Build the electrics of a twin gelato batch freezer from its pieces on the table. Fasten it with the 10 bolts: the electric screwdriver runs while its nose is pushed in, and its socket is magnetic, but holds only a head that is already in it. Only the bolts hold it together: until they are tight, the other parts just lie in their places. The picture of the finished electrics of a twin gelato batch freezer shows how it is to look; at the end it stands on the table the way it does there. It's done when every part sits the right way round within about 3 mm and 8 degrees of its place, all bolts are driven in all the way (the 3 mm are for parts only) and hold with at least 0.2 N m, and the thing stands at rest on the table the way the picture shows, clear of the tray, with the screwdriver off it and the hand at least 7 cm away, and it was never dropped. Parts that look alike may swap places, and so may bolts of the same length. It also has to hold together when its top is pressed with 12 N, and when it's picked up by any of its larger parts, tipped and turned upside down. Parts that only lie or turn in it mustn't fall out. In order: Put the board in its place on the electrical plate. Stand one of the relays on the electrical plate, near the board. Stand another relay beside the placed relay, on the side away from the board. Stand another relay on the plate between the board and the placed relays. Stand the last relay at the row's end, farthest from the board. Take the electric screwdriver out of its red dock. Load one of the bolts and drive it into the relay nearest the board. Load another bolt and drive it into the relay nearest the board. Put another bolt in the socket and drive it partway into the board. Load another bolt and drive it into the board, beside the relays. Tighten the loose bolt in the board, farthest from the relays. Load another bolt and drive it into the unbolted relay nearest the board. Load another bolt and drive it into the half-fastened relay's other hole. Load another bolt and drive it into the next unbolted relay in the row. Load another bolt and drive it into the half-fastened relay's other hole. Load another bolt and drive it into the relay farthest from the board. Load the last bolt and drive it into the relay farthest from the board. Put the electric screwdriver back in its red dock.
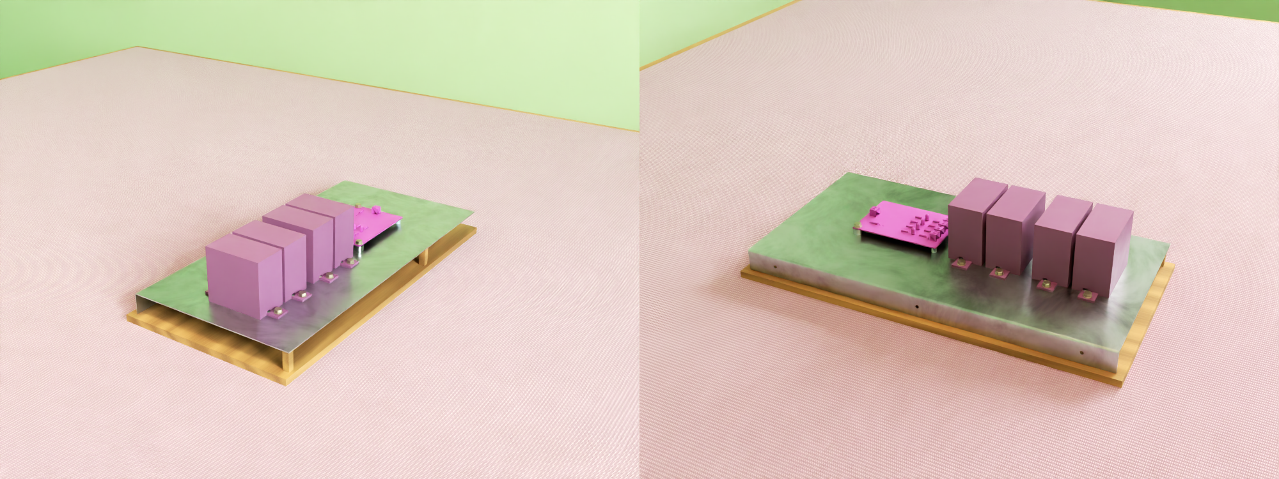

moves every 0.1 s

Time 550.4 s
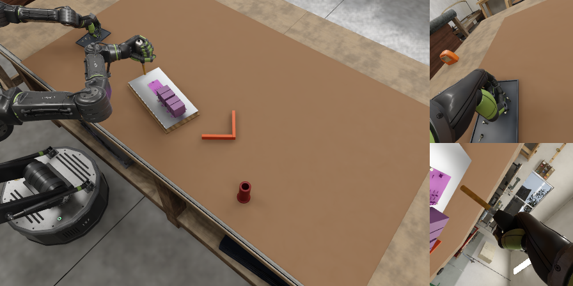C557 R434725491596515475524508597000t536565601i520536570m505535570r491530566l479529563e400697409 L347777585521598501490503401000t518461605i519448607m506456564r490459557l479459552e257726555

R489497514509500511500 L502478492497506499500i501504498m500499499r499499499
R487498516510500513500r499510487 L505474487494509499500t500495498r499499499l500499499
R485501518511499514500 L507473482491512499500r500498499
R484503519512499515500 L509475480490515498500t500496498
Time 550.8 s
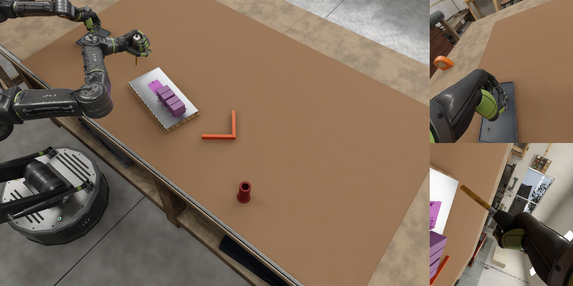C557 R429726498591535479523498597000t536565603i520536570m506535570r491531566l479529563e400697413 L349767580522597490478495403000t518460606i519447608m506455563r490458556l478458551e256722556

R483505520512500515500 L509478479490516497500
R482506520512500514500e500501513 L509478478490515497500e500491502
R482507521512499514500 L509477478489515496500
R482505522512499514500t498505497 L509476478489515495500
